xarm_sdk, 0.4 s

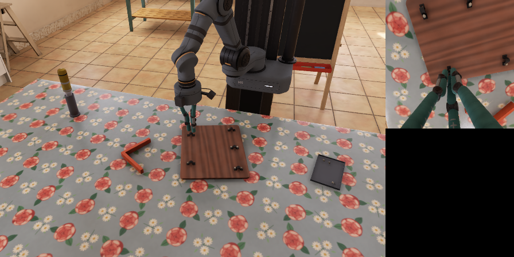R 495 -156 50, -2 7 -100, 67 75 3, 9. Base. Camera 1396 147 766, -76 -25 -60, -31 95 -1
arm.set_servo_cartesian([494.7, -155.8, 50.1, 178.0, -3.4, 138.3])
arm.set_gripper_position(63)
base.move(0.0, 0.0, 0.0)

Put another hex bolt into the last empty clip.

arm.set_servo_cartesian([499.2, -179.8, 48.5, 178.1, -3.4, 138.3])
arm.set_gripper_position(50)
base.move(0.0, -0.1, 0.0)
